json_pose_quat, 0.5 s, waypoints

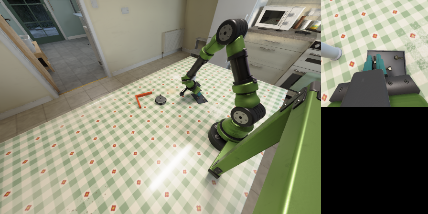R 305 -208 21, -19 -65 -74, -96 27 0, 14. Camera 38 445 547, 50 -47 -73, -69 -73 0
{"arm": {"position": [0.305, -0.208, 0.021], "rotation": [0.288, 0.562, -0.744, 0.216], "gripper": 0.014}}

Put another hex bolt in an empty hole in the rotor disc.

{"arm": {"position": [0.307, -0.205, 0.056], "rotation": [0.287, 0.572, -0.739, 0.211], "gripper": 0.000}}
